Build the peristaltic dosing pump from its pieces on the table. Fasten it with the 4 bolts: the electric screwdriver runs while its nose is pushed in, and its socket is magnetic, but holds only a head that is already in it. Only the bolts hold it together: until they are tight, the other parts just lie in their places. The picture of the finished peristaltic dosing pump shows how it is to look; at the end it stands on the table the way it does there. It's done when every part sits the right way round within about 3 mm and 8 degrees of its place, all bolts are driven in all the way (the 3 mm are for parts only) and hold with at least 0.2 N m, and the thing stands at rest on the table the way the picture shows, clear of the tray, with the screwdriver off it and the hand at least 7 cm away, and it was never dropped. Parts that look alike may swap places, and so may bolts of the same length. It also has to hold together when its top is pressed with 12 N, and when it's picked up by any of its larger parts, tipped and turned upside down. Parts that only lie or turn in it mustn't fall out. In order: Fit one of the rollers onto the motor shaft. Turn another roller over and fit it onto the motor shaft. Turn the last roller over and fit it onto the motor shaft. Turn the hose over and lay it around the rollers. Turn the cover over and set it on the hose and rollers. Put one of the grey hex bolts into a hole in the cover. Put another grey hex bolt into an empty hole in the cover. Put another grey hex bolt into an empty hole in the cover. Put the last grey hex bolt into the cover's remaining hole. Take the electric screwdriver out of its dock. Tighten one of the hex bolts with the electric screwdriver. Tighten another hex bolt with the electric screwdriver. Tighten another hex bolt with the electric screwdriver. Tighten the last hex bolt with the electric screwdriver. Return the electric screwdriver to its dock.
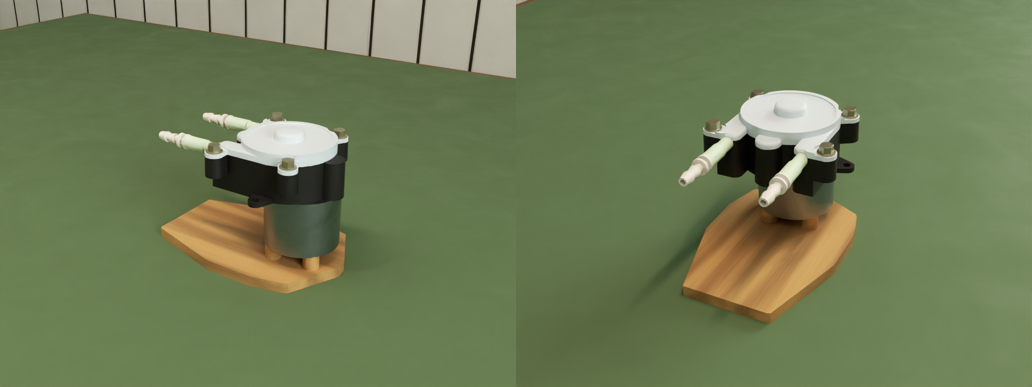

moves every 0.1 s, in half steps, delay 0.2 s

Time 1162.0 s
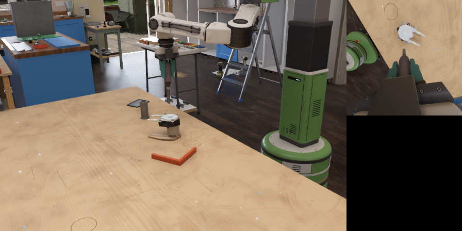C521 R488597632500600499406500466032e557548588

R436502582e413498549
R438506583
R440508583
R439514582502500501500e427504563
R443526575
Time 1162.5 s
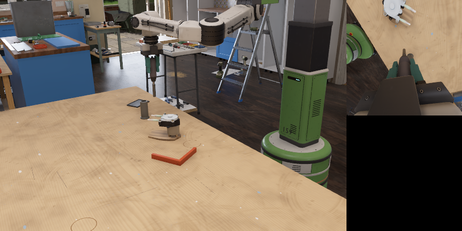C521 R470598654500600499406500466032e532547600

R454534563
R470532542
R485524521
R495514506e496502505
hold
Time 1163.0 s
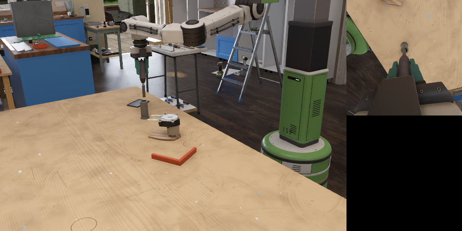C521 R457604672500600499406500466032e517550615

hold
hold
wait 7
R502500501
R502504501
R502510501
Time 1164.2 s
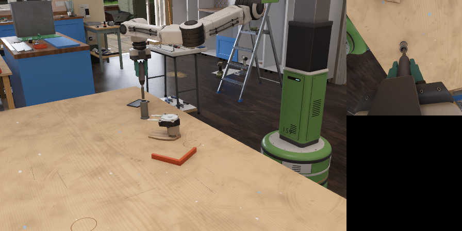C521 R456606672500600499406499466032e517551616

R502520501
R502532501
R500546503
R500552503
R499554502e504524505
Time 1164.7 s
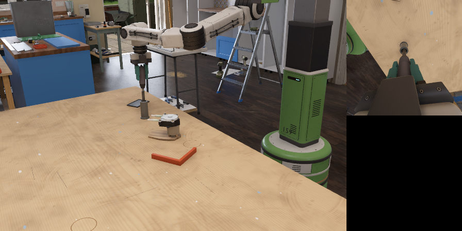C521 R457613673500600499406500466032e517553616

R500548500
R500536500
R502524501
R502516501
R500512500
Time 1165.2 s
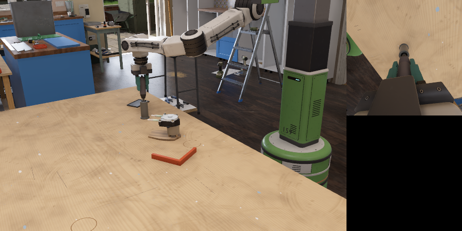C521 R457625673500600499406500466032e518560618

R500512500
R500512500
R500512500
R500508500
R502504501
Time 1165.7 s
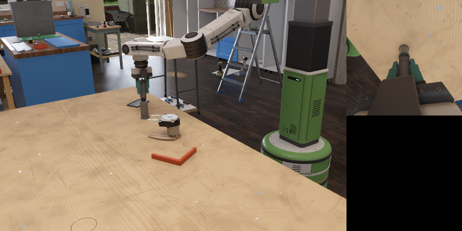C521 R457629673500600499406500466032e519563619

R502502501
R500500500
hold
hold
hold
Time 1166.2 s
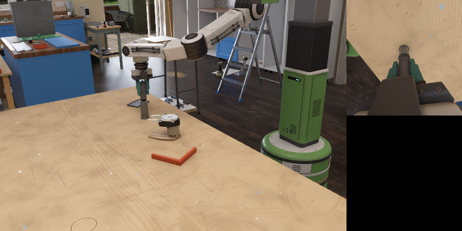C521 R457631673500600500406500466032e519564619

hold
R500498500500500500523
hold
hold
hold
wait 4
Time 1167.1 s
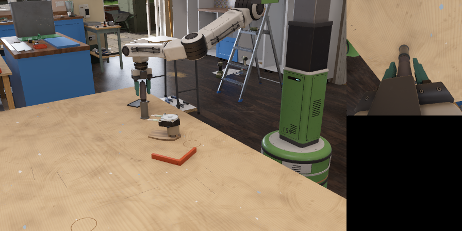C521 R457631673500600500406500466051e519564619

R500494500
R500482500e496486495
R500464500
R501442498
R500424497
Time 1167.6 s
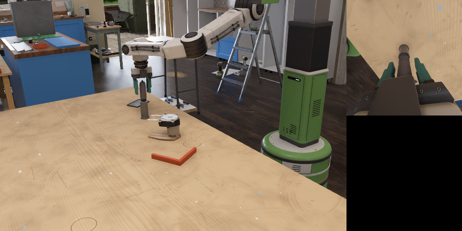C521 R457628673500600500406500466055e518562619

R500418497e493456490
R502426501
R502446501
R502468501
hold
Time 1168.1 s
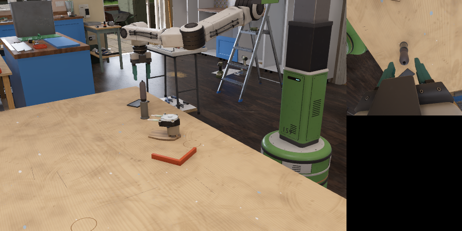C521 R457611672500600500406500466055e517553616

hold
hold
hold
hold
hold
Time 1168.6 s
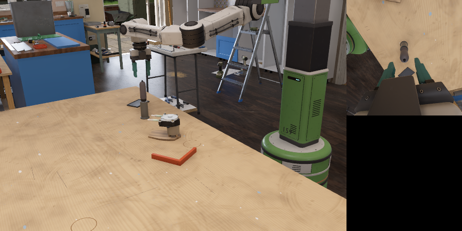C521 R457607673500600500406500466055e517551616

hold
hold
hold
hold
hold
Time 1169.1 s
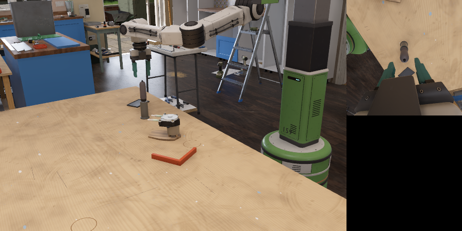C521 R457607673500600500406500466055e517551616

done
